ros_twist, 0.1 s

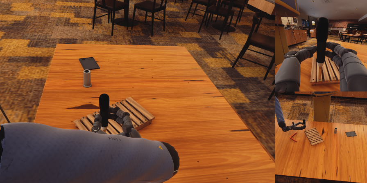R 508 -441 180, -6 100 1, 100 6 0, 23, tips 0 -23 176, 15 22 178, -15 22 178. Base. Camera 275 -962 708, 46 67 -58, 86 -50 10

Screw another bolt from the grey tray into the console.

twist: {linear: {x: 0.009, y: 0.004, z: 0.009}, angular: {x: 0.00, y: 0.00, z: 0.00}}
gripper: {position: 0.008}
thumb: {thumb_x: 0.000, thumb_y: 0.000, thumb_z: 0.000}
index: {index_x: 0.000, index_y: 0.000, index_z: 0.000}
middle: {middle_x: 0.000, middle_y: 0.000, middle_z: 0.000}
cmd_vel: {linear: {x: 0.000, y: 0.000}, angular: {z: 0.00}}
